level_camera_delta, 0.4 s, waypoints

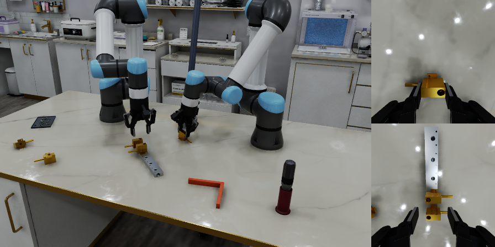R -185 554 1219, 0 100 0, -90 0 -44, 57. L -4 626 1374, -17 98 14, -67 -22 71, 42. Camera 674, 0 39 92, 100 -1 0

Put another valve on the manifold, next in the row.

R499500499500500500500 L500499500500500500490
